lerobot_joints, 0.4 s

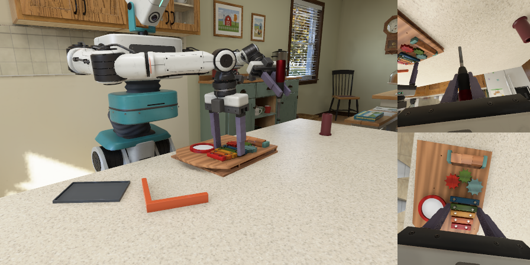R joints 84 9 -84 68 -93 87 -33, 527 10 47, -1 12 -99, 100 4 0, 82. L joints 86 88 -81 129 -115 46 -144, 521 310 192, 78 -23 -59, 28 96 0, 29. Torso joints 257. Base. Camera 1026 -543 283, -73 63 -25, 66 75 -2
{"right_j1.pos": 84.4, "right_j2.pos": 8.6, "right_j3.pos": -84.3, "right_j4.pos": 68.3, "right_j5.pos": -93.2, "right_j6.pos": 87.0, "right_j7.pos": -33.2, "right_grip.pos": 64, "left_j1.pos": 85.8, "left_j2.pos": 87.8, "left_j3.pos": -80.8, "left_j4.pos": 129.0, "left_j5.pos": -115.3, "left_j6.pos": 46.2, "left_j7.pos": -144.1, "left_grip.pos": 23, "t1.pos": 257.1, "forward.pos": 0.0, "left.pos": 0.0, "turn_left.pos": 0.0}

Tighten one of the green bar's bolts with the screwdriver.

{"right_j1.pos": 84.3, "right_j2.pos": 8.6, "right_j3.pos": -84.3, "right_j4.pos": 68.4, "right_j5.pos": -93.2, "right_j6.pos": 86.9, "right_j7.pos": -33.1, "right_grip.pos": 60, "left_j1.pos": 85.9, "left_j2.pos": 87.8, "left_j3.pos": -80.7, "left_j4.pos": 129.0, "left_j5.pos": -115.2, "left_j6.pos": 46.3, "left_j7.pos": -144.1, "left_grip.pos": 0, "t1.pos": 257.2, "forward.pos": 0.0, "left.pos": 0.0, "turn_left.pos": 0.0}
